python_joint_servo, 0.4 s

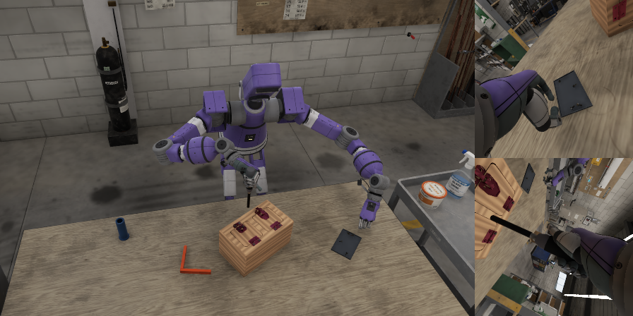R joints 98 55 -58 128 41 -55 -32, 572 -115 378, 93 -16 -32, 14 99 -7, 0, tips 65 96 78, 21 30 73, 6 27 62, -12 24 57. L joints 78 60 -52 61 100 -57 -49, 574 429 84, 0 1 -100, -82 58 1, 7, tips 17 -31 107, 18 -62 108, 6 -43 74, -10 -40 66. Torso joints 416. Base. Camera 1536 -368 1386, -75 15 -64, 17 98 3
right.servo_j([1.710, 0.955, -1.009, 2.237, 0.716, -0.959, -0.562])
right.gripper.move(0.000)
right.move_thumb(0.065, 0.096, 0.078)
right.move_index(0.021, 0.030, 0.073)
right.move_middle(0.006, 0.027, 0.062)
right.move_ring(-0.012, 0.024, 0.057)
left.servo_j([1.361, 1.052, -0.908, 1.069, 1.745, -0.986, -0.860])
left.gripper.move(0.007)
left.move_thumb(0.017, -0.031, 0.107)
left.move_index(0.018, -0.062, 0.108)
left.move_middle(0.006, -0.043, 0.074)
left.move_ring(-0.010, -0.040, 0.066)
torso.move(0.416)
base.move(0.000, 0.000, 0.000)

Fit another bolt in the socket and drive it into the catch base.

right.servo_j([1.713, 0.955, -1.008, 2.236, 0.723, -0.962, -0.563])
right.move_thumb(0.065, 0.095, 0.080)
right.move_index(0.021, 0.029, 0.068)
right.move_middle(0.005, 0.029, 0.059)
right.move_ring(-0.012, 0.026, 0.053)
left.servo_j([1.361, 1.052, -0.908, 1.070, 1.744, -0.986, -0.859])
base.move(-0.004, 0.059, -0.106)
